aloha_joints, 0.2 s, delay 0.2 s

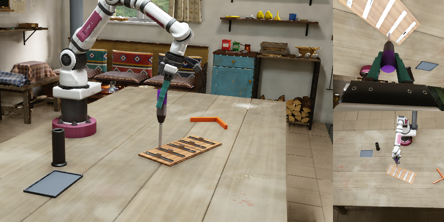R joints 9 33 88 -31 88 139, 374 -82 935, -26 -5 -96, 15 -99 1, 33. Camera 752 -1339 1242, -26 93 -25, 96 28 4
[0.159, 0.572, 1.532, -0.545, 1.542, 2.423, 0.42]

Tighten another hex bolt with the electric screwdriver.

[0.161, 0.575, 1.542, -0.536, 1.522, 2.428, 0.30]
